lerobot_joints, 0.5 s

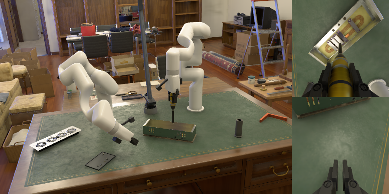R joints -57 39 57 122 13 50 -132, 508 -227 73, -17 68 -72, 89 42 18, 8. L joints 21 -9 18 123 4 65 -41, 384 46 246, -1 -1 -100, -98 -20 1, 32. Camera 1867 -446 856, -91 20 -36, 23 97 -5
{"right_j1.pos": -57.4, "right_j2.pos": 39.2, "right_j3.pos": 57.3, "right_j4.pos": 122.0, "right_j5.pos": 12.7, "right_j6.pos": 50.0, "right_j7.pos": -131.5, "right_grip.pos": 9, "left_j1.pos": 21.5, "left_j2.pos": -8.6, "left_j3.pos": 18.4, "left_j4.pos": 122.8, "left_j5.pos": 3.8, "left_j6.pos": 65.2, "left_j7.pos": -40.6, "left_grip.pos": 36}

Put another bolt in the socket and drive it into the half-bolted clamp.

{"right_j1.pos": -61.9, "right_j2.pos": 16.4, "right_j3.pos": 55.7, "right_j4.pos": 133.9, "right_j5.pos": -3.2, "right_j6.pos": 39.0, "right_j7.pos": -138.2, "right_grip.pos": 10, "left_j1.pos": 21.8, "left_j2.pos": -11.0, "left_j3.pos": 18.2, "left_j4.pos": 131.9, "left_j5.pos": 4.8, "left_j6.pos": 58.7, "left_j7.pos": -41.5, "left_grip.pos": 0}
